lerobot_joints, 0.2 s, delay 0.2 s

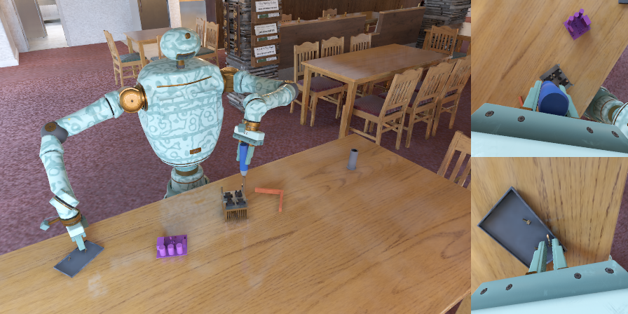R joints 20 81 -42 84 103 -69 102, 351 -575 21, 1 0 -100, -99 -12 0, 13. L joints 97 31 -83 100 118 -92 27, 507 53 278, 12 -32 -94, -94 -35 0, 32. Torso joints 320. Base. Camera 1409 -492 930, -74 42 -52, 50 86 -2
{"right_j1.pos": 19.5, "right_j2.pos": 81.2, "right_j3.pos": -42.2, "right_j4.pos": 84.2, "right_j5.pos": 102.6, "right_j6.pos": -69.5, "right_j7.pos": 102.4, "right_grip.pos": 12, "left_j1.pos": 96.8, "left_j2.pos": 30.6, "left_j3.pos": -82.5, "left_j4.pos": 99.8, "left_j5.pos": 117.8, "left_j6.pos": -92.0, "left_j7.pos": 26.6, "left_grip.pos": 29, "t1.pos": 320.5, "forward.pos": 0.0, "left.pos": 0.0, "turn_left.pos": 0.0}

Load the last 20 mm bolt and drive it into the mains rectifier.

{"right_j1.pos": 19.7, "right_j2.pos": 80.8, "right_j3.pos": -42.2, "right_j4.pos": 83.7, "right_j5.pos": 102.6, "right_j6.pos": -69.6, "right_j7.pos": 102.2, "right_grip.pos": 7, "left_j1.pos": 96.8, "left_j2.pos": 30.7, "left_j3.pos": -82.5, "left_j4.pos": 100.0, "left_j5.pos": 117.8, "left_j6.pos": -92.0, "left_j7.pos": 26.7, "left_grip.pos": 0, "t1.pos": 320.6, "forward.pos": 0.0, "left.pos": 0.0, "turn_left.pos": 0.0}
